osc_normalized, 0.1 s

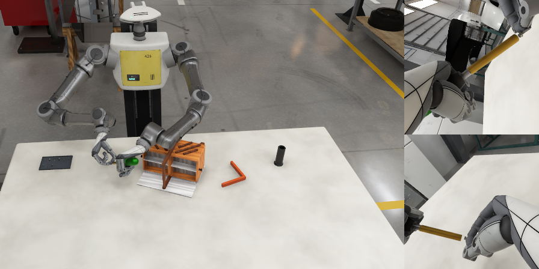R 715 -152 151, 58 62 -52, 55 -77 -31, 0, tips 19 45 122, 20 57 123, 7 47 74, -11 44 66. L 851 -96 181, 68 -14 -72, -21 91 -37, 0, tips 22 -64 115, 22 -41 73, 6 -40 73, -10 -36 67. Base. Camera 2077 -5 1333, -78 15 -60, 15 99 5

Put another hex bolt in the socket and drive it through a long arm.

[0.001, 0.006, 0.006, 0.000, 0.000, 0.000, 1.00, 0.000, 0.000, 0.000, 0.000, 0.000, 0.000, 0.000, 0.000, 0.000, 0.000, 0.000, 0.000, 0.000, 0.000, 0.000, 0.000, 0.000, 0.000, 1.00, 0.000, 0.000, 0.000, 0.000, 0.000, 0.000, 0.000, 0.000, 0.000, 0.000, 0.000, 0.000, 0.000, 0.000, 0.000]
